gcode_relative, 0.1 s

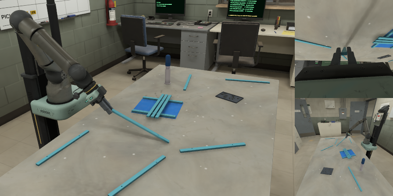R 510 -167 163, 56 21 -81, -35 94 0, 17. Base. Camera 1144 -1056 725, -40 81 -42, 90 44 -2

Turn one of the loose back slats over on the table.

G91 G1 X-7.7 Y-2.7 Z-15.9 A-1.5 B4.0 C-0.4 S12.6
